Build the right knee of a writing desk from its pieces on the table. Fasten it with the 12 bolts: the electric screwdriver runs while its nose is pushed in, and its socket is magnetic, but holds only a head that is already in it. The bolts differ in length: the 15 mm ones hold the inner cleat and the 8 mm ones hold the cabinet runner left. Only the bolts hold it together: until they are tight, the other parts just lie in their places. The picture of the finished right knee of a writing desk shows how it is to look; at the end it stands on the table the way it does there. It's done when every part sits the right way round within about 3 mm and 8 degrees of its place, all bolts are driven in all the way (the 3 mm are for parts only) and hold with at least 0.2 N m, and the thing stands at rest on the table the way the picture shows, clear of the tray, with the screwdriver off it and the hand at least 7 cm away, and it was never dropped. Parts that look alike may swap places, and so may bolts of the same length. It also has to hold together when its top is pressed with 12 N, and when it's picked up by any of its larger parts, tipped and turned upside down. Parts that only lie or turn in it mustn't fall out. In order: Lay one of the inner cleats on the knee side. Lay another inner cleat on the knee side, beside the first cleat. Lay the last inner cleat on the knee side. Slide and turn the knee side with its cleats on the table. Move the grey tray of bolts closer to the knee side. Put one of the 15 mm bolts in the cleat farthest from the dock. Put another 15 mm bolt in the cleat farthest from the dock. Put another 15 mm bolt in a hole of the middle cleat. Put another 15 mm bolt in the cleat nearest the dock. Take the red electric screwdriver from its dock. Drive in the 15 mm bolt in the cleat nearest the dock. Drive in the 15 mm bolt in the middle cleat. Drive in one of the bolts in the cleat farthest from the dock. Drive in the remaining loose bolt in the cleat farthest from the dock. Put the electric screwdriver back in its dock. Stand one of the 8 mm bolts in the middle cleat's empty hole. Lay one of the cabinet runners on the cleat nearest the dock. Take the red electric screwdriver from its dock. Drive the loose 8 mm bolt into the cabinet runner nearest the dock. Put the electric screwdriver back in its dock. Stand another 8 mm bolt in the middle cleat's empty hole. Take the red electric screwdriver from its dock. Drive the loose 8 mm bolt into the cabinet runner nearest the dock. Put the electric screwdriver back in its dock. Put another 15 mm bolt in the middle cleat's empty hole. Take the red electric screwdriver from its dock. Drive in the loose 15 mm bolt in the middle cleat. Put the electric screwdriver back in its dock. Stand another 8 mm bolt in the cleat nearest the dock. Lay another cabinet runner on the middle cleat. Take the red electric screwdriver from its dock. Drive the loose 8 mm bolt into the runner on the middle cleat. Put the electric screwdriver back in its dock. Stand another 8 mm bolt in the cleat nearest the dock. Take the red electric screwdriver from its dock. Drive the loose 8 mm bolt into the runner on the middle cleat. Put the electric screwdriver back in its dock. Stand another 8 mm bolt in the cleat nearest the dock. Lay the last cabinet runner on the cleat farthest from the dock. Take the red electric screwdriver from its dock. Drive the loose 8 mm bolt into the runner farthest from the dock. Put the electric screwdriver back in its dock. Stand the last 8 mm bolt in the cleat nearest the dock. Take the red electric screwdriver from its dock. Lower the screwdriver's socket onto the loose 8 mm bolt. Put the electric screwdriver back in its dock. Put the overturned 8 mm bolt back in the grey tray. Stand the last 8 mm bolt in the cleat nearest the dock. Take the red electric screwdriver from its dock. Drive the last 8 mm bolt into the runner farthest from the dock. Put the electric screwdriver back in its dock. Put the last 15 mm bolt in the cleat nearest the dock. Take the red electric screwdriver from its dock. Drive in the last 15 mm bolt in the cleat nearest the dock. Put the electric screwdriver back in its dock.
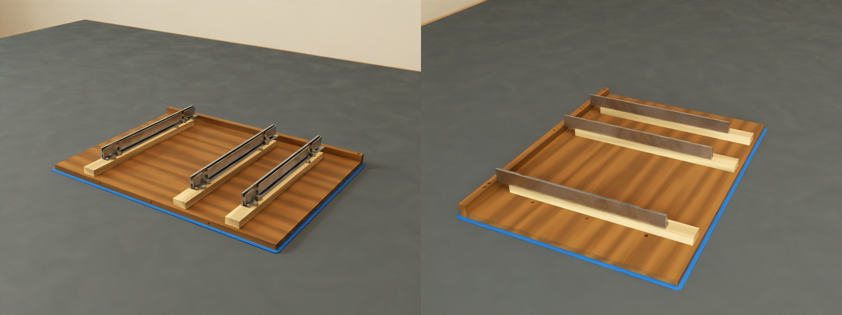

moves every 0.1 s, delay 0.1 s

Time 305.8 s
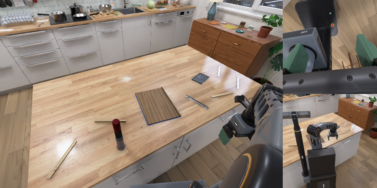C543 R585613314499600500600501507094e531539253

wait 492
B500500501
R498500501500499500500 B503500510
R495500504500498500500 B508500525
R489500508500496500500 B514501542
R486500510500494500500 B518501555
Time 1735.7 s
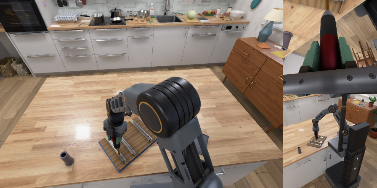C543 R468655336489596476592501460034e513551297

R501500500
R501500500
R501500499
hold
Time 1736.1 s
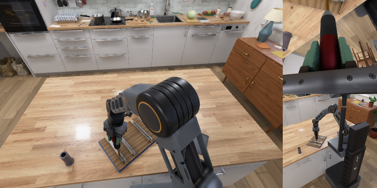C543 R468656335489596476592501460034e513552297

hold
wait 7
R501499501
hold
R500500501
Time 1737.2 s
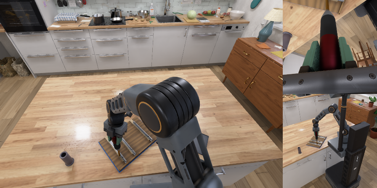C543 R468656335489596476592501460034e513552297

hold
R500500500
R501500500
hold
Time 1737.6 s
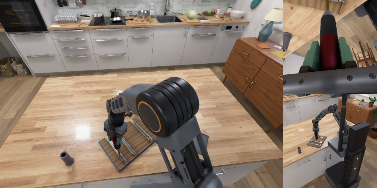C543 R468656336489596476592501460034e513552298

hold
R500500499
R500500499501500499500
R500500498
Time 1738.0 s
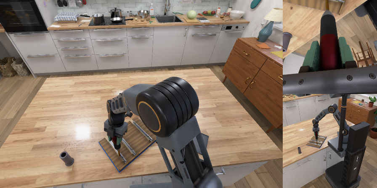C543 R468657336489596476592501460034e513552298

hold
hold
R500499500
hold
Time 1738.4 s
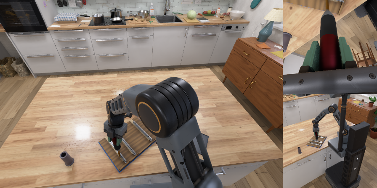C543 R468657335489597476592501460034e512552298

hold
hold
hold
hold
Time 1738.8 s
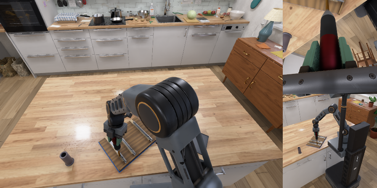C543 R468657335489597476592500460034e512552297

hold
hold
hold
R500500500
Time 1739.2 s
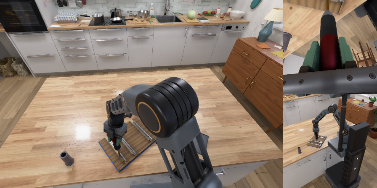C543 R468657335489597476592500460034e512552298

R500501500
hold
R500502500
R500503500
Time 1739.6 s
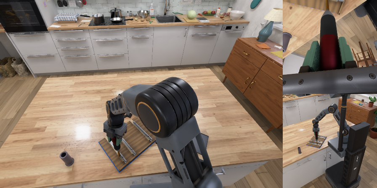C543 R468657335489596476592500460034e512552298

R500503500
hold
R501503500
hold
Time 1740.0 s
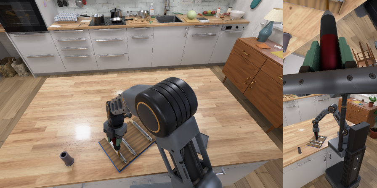C543 R468657335489596476592500460034e512552298

R500503500
hold
R500503500
hold
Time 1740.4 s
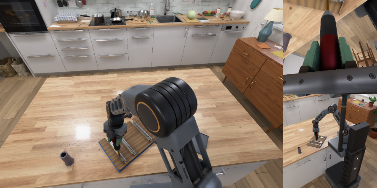C543 R468657335489596476592500460034e512552298

hold
R500503500
R500503501
R501503501
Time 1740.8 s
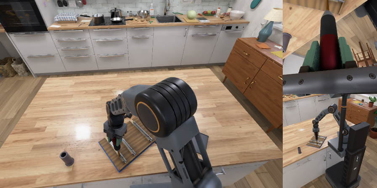C543 R468658335489596476592500460034e512552298

hold
hold
hold
hold
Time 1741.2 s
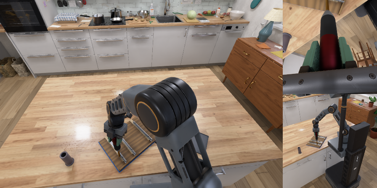C543 R468658335489596476592500460034e512552298

hold
hold
hold
R501503500
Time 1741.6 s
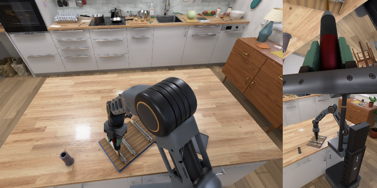C543 R468658335489596476592500460034e512552298

hold
hold
R500503500
hold
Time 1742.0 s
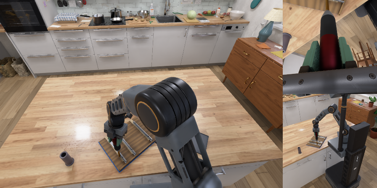C543 R468658335489596476592501460034e512552298

hold
hold
hold
hold
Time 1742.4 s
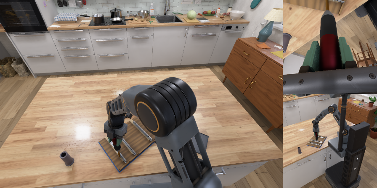C543 R468658335489596476592501460034e512552298

R500503500
hold
hold
hold
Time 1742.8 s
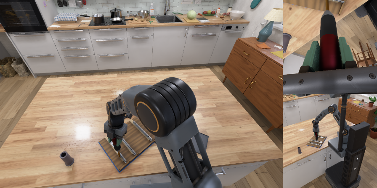C543 R468658335489596476592500460034e512553299

R501503500
hold
R500503500
hold
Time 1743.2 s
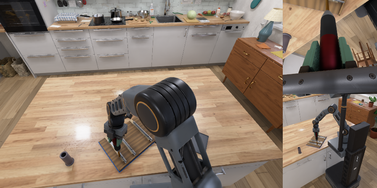C543 R468658335489596476592501460034e512553299

R500503500
R501503500
hold
hold
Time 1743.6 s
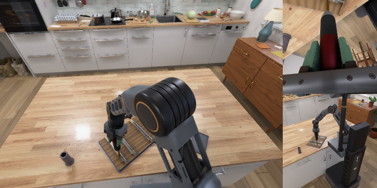C543 R468659335489596476592501460034e512553299

R500503501
hold
R500504500
hold
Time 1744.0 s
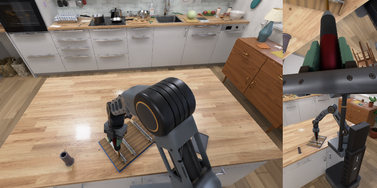C543 R468659335489596476592500460034e511553299

hold
hold
R500502500
R500500501
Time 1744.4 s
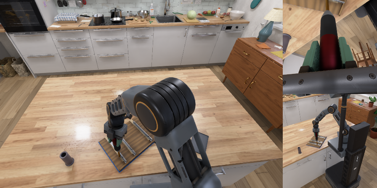C543 R468659335489596476592500460034e511553299

R500499500
R500498500
hold
R501499500
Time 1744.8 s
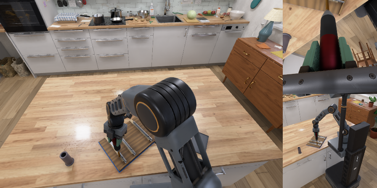C543 R468658335489596476592500460034e512552298

hold
hold
hold
hold
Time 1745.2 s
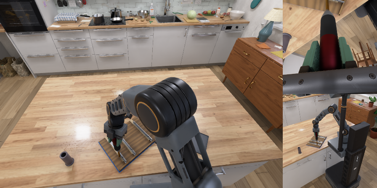C543 R468658335489596476592501460034e512552298

hold
hold
hold
R500497500
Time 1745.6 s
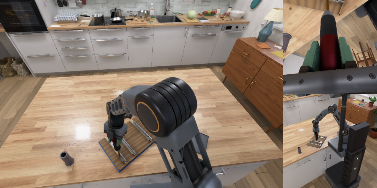C543 R468658335489596476592501460034e512552298

R500495500
R500494500
R501495500
R501497500
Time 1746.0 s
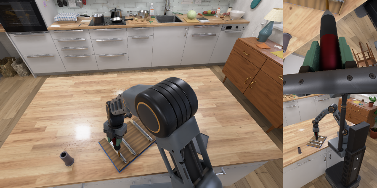C543 R468657335489597476592500460034e512552298

hold
R500498500
hold
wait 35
R500496500
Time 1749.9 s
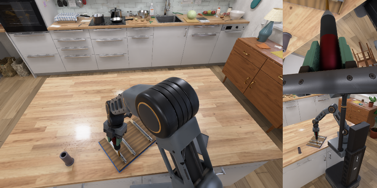C543 R468656335489597476592500460034e512552297

R500488499
R495481498
R482481497500499501500
R468483497
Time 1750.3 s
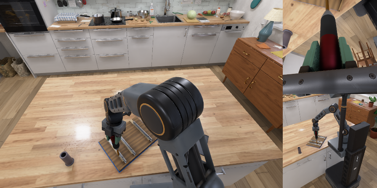C543 R467652334489597477592500460034e513550295

R458484497500501500500
R453483496500503499500
R451483495499505498500
R450483495498507498500
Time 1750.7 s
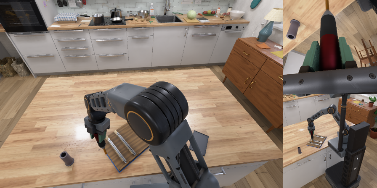C543 R447644332490597476591499458034e507553294

R451484496498508498500
R452485495499508498500
R451486494499509498500
R450486494500509499500
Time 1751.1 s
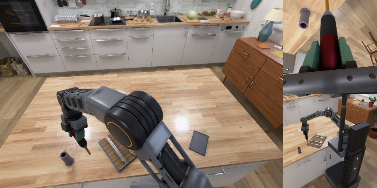C543 R426638330491596475585494447034e496560296

R450484496501508501500
R451483497502506503500
R454489498503504505500
R461498499503503505500
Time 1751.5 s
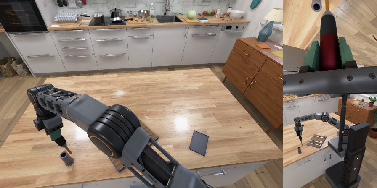C543 R404632328488597478579496439034e484572296

R477508500
R493513501
hold
hold
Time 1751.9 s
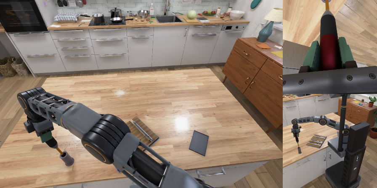C543 R396635328484597480578500437034e478582297

R501498500
hold
hold
hold
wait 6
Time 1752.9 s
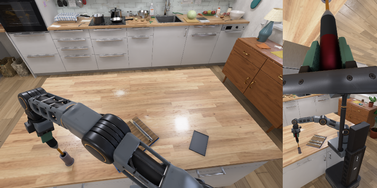C543 R396635328484597480578500437034e478582297

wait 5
R500500500
R499505501
R499512501500500501500
R500518500
R501522499
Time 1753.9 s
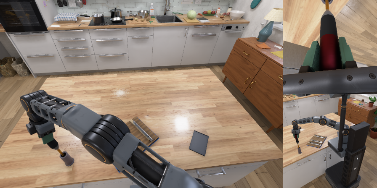C543 R396638328483597480578500437034e478583297

R501527499
R501531499
R501527500
R501520501
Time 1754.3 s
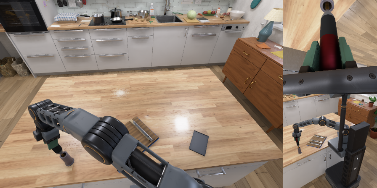C543 R396652328483596480578500437034e477585298

R501514501
R501512501
R501509501
R501507501
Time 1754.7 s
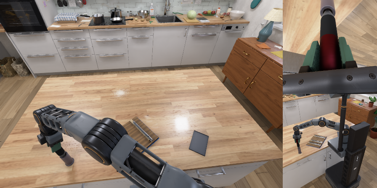C543 R396659328483596480578501437034e476588299

R501504500
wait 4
R500500500500500500522
hold
hold
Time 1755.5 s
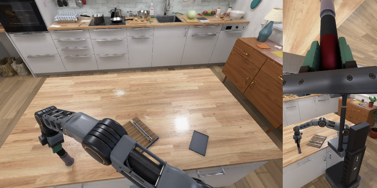C543 R396661328483597480578500437034e475589299

hold
hold
hold
hold
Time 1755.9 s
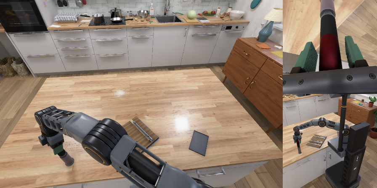C543 R396661328483597480578500437056e475589299

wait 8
R500494500
R500485500
R500474501
R500467501
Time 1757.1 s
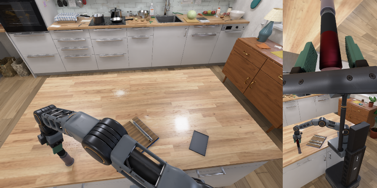C543 R396658328483597480578501437056e476588299

R500464498500499500500
R500466492500498500500
R502475479500496500500
R504488465500493500500
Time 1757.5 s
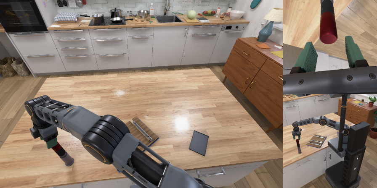C543 R396643327483596480579501438056e478583297

R508493455500491500500
R512493452500491499500
R513494450500490499500
R512496450500489500500
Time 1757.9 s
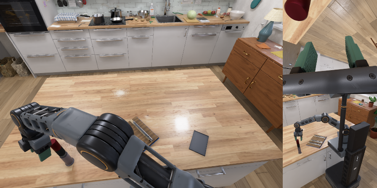C543 R399639309486597478585501448056e482570288

R510497450499489500500
R509497451499489500500
R509498451500490500500
R510498453500491500500
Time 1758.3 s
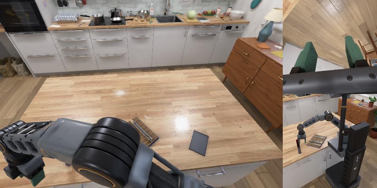C543 R404637288490596476593501463056e486561278

R510497454500492499500
R509496456500493499500
R506497466499496500500
R504497479499498500500
